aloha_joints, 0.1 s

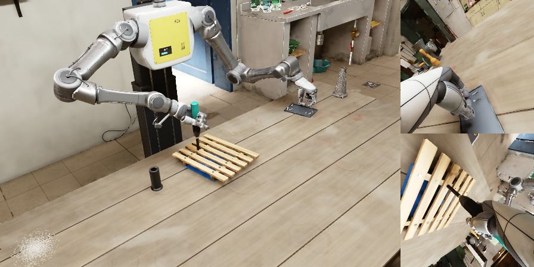R joints 40 71 -70 128 44 -15 -86, 581 -157 174, 87 41 -28, -50 72 -49, 0, tips 25 83 120, 25 78 91, 6 49 78, -12 46 76. L joints 8 24 7 102 13 -76 18, 580 490 39, 0 1 -100, -95 -31 -1, 0, tips 18 -40 122, 19 -62 124, 6 -47 80, -11 -44 71. Torso joints 747. Base. Camera 1603 -912 876, -71 50 -50, 61 79 -7
[0.136, 0.426, 0.123, 1.788, 0.226, -1.332, 0.319, 0.00, 0.018, -0.040, 0.122, 0.019, -0.062, 0.124, 0.006, -0.047, 0.080, -0.011, -0.044, 0.071, 0.704, 1.238, -1.228, 2.228, 0.768, -0.266, -1.495, 0.00, 0.025, 0.083, 0.120, 0.025, 0.078, 0.091, 0.006, 0.049, 0.078, -0.012, 0.046, 0.076, 0.747, 0.000, 0.000, 0.000]

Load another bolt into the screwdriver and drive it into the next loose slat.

[0.136, 0.426, 0.122, 1.788, 0.225, -1.333, 0.319, 0.00, 0.018, -0.040, 0.122, 0.019, -0.062, 0.124, 0.007, -0.046, 0.080, -0.011, -0.044, 0.071, 0.687, 1.233, -1.220, 2.221, 0.752, -0.262, -1.498, 0.00, 0.028, 0.096, 0.109, 0.025, 0.075, 0.090, 0.006, 0.049, 0.074, -0.012, 0.047, 0.073, 0.747, 0.000, 0.000, 0.000]
